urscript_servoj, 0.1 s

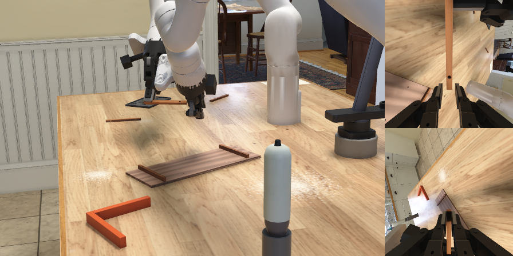R joints -36 36 -40 128 -72 21 48, 472 -173 147, 30 64 -71, -30 -64 -71, 9. L joints 13 47 -30 102 -43 35 27, 361 -117 118, -30 -64 -71, -30 -64 71, 24. Camera 678 1230 450, -21 -94 -27, -97 22 -3
servoj([-0.6366, 0.6218, -0.6974, 2.2288, -1.2543, 0.3651, 0.8452]) # right
rq_move(228) # right
servoj([0.2340, 0.8254, -0.5170, 1.7753, -0.7425, 0.6186, 0.4755]) # left
rq_move(183) # left

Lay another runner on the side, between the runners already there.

rq_move(255) # right
servoj([0.2345, 0.8224, -0.5068, 1.7547, -0.7318, 0.6417, 0.4624]) # left
